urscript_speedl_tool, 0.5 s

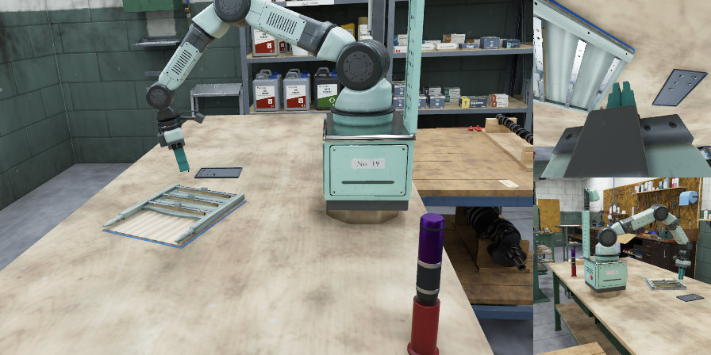R -269 437 1378, 18 98 4, -22 0 98, 6. Camera 1284, -2 33 94, 100 5 0

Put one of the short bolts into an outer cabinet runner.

speedl(in_tool([0.036, -0.048, 0.027, -0.22, -0.08, -1.05]), a=5)
rq_move(238)
